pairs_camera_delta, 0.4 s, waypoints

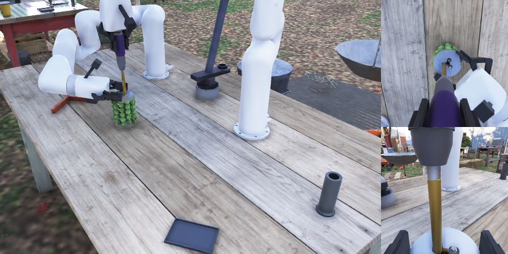R -250 -126 1234, 99 13 0, -7 51 -86, 76. L -236 -278 1152, 0 86 51, -81 30 -50, 34. Camera 644, 0 -86 -51

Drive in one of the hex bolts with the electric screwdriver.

R: position x=+1 y=-1 z=+0 rotation rx=+0.1 ry=-0.1 rz=+0.5 grip=-16 | L: position x=+0 y=+5 z=+3 rotation rx=-0.1 ry=+0.1 rz=-0.1 grip=-16
